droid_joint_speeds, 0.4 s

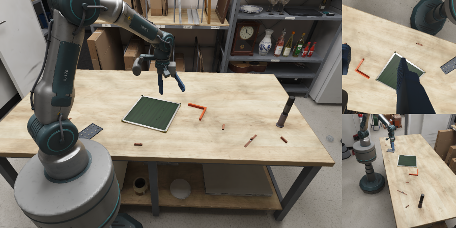R joints 43 21 105 0 54 -43, 401 -346 350, -1 0 -100, 0 100 0, 90. Torso joints 255. Base. Camera -474 -402 926, 77 1 -63, 3 -100 1

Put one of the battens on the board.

[0.00, 0.00, 0.00, 0.00, 0.00, 0.00, 0.00, 0.000, 0.000, 0.105, 0.002]
